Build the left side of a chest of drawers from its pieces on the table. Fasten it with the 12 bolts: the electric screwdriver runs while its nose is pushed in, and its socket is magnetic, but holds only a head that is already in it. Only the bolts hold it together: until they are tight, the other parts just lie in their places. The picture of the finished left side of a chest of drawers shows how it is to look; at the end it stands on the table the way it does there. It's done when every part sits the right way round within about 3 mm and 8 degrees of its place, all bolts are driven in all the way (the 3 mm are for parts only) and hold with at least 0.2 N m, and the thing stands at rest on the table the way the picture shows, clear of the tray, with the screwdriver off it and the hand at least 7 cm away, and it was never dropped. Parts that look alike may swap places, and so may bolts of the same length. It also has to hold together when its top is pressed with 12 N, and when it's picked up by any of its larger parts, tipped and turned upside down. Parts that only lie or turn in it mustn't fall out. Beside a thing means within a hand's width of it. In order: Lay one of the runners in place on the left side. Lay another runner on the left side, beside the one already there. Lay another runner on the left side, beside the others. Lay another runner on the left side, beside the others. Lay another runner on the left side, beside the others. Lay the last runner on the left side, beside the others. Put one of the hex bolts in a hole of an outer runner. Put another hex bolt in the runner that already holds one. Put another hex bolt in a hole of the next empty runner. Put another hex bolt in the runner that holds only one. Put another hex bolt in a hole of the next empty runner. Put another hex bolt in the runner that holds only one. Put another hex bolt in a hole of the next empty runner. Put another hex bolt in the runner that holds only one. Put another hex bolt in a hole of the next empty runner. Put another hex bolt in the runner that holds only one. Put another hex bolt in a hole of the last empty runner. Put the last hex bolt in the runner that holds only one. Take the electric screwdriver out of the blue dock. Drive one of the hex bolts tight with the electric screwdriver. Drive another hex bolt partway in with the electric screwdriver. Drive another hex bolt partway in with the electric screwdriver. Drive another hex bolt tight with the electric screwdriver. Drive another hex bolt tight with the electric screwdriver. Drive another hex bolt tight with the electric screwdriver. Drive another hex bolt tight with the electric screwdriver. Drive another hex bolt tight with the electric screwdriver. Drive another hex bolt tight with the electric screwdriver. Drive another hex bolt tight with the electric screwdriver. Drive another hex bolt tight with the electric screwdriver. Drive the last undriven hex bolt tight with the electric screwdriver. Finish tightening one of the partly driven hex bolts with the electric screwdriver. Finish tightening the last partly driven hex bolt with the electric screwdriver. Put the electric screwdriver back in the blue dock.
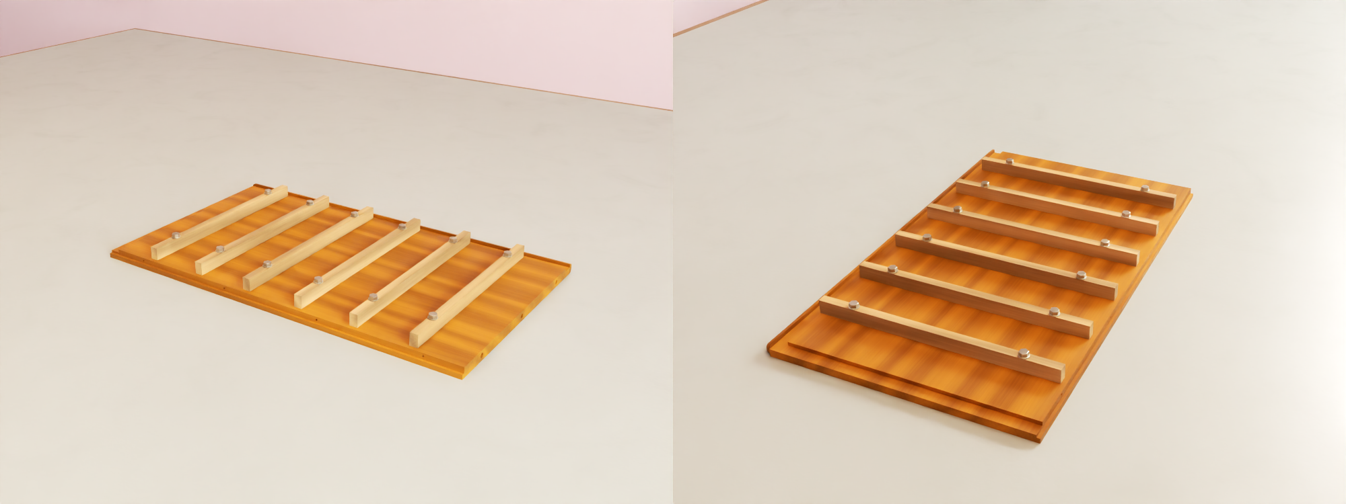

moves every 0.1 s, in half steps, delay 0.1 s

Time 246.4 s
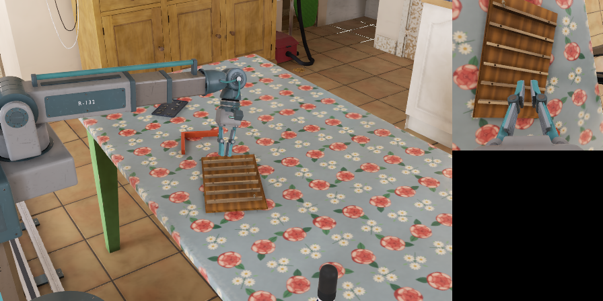C530 R491709615487591461408475472011e477655627

R437500617529484525500
R437502617529484525500
R437502617529484525500
R437500617528484522500
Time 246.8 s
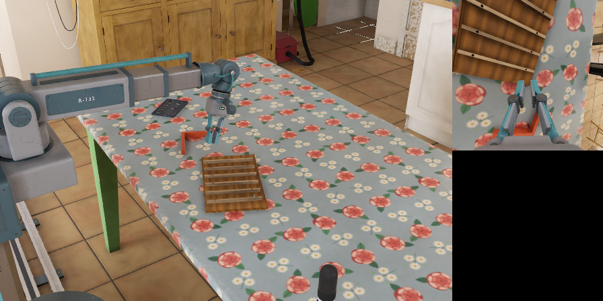C530 R481709635478594473415468459011e472653638

R439500618529484521500
R439500618531484522500
R438502620531486522500
R436504622532486520500
